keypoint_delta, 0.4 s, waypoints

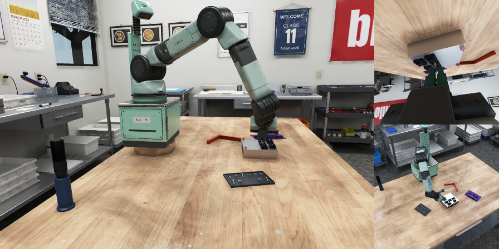R 304 280 985, 19 70 69, -97 0 26, 8. Camera 372, 0 22 98, 100 2 0

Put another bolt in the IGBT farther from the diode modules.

R509521525510476515527476514
